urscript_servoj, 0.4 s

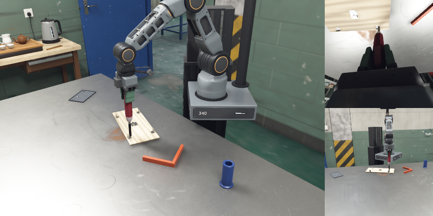R joints 58 20 106 0 54 -1, 287 -371 971, -1 -1 -100, 84 55 -1, 28. Torso joints 480. Base. Camera 1337 -185 1477, -88 -4 -47, -3 100 -2
servoj([1.0188, 0.3452, 1.8515, -0.0074, 0.9379, -0.0202])
rq_move(178)
set_torso([0.480])
set_base([0.000, 0.000, 0.0000])

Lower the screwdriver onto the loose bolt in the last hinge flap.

servoj([1.0162, 0.3511, 1.8489, -0.0065, 0.9347, -0.0252])
rq_move(255)
set_base([0.000, 0.000, -0.0004])
